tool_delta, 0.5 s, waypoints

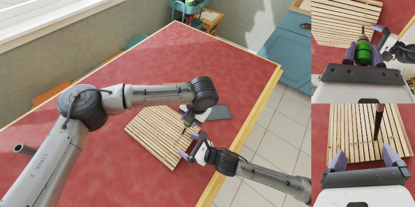R 149 632 175, -66 53 53, 63 0 78, 94. L 136 485 233, 0 100 -1, 78 0 -63, 37. Base. Head 0 58. Camera 680, 0 84 54, 100 0 0

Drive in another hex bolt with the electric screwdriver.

R500500500500500500500 L500500504500500500491 B500500500 E499500
